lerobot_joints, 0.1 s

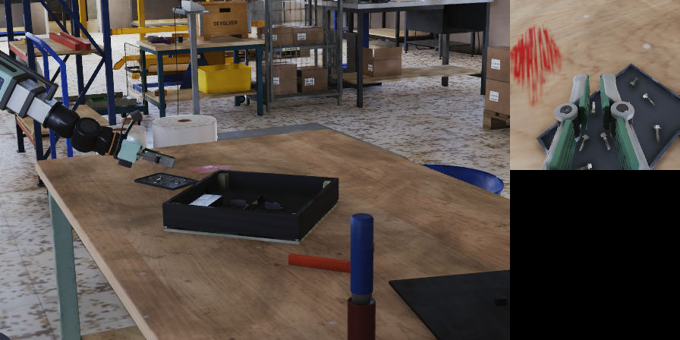R joints 32 58 35 34 118 -19 54, 637 -290 51, 90 -22 -37, -24 -97 -1, 10. Torso joints 685. Base. Camera 24 -2420 583, 36 90 -25, 92 -38 -2
{"j1.pos": 31.8, "j2.pos": 58.1, "j3.pos": 35.0, "j4.pos": 33.9, "j5.pos": 118.1, "j6.pos": -18.8, "j7.pos": 53.8, "grip.pos": 11, "t1.pos": 685.0, "forward.pos": 0.0, "left.pos": 0.0, "turn_left.pos": 0.0}

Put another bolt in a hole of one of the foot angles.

{"j1.pos": 31.3, "j2.pos": 56.6, "j3.pos": 36.9, "j4.pos": 35.8, "j5.pos": 125.2, "j6.pos": -18.9, "j7.pos": 46.9, "grip.pos": 11, "t1.pos": 685.0, "forward.pos": 0.0, "left.pos": -0.2, "turn_left.pos": 0.0}
